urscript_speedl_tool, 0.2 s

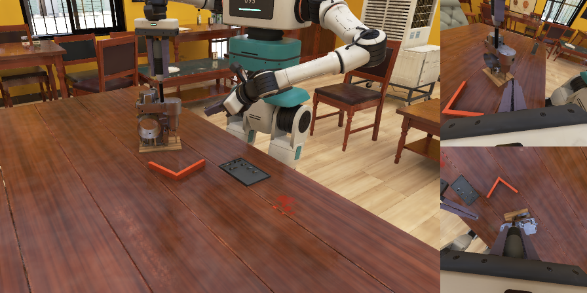R -196 274 1104, 0 100 -1, -98 0 21, 30. L -33 396 1072, -63 52 57, 50 -30 82, 3. Base. Camera 553, 0 44 90, 100 -1 0

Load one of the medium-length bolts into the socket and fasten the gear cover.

speedl(in_tool([0.002, -0.006, 0.002, 0.00, 0.00, 0.00]), a=5) # right
rq_move(255) # right
speedl(in_tool([0.149, 0.081, 0.081, -0.18, 0.83, 0.84]), a=5) # left
rq_move(254) # left
set_base([0.000, 0.000, 0.00])
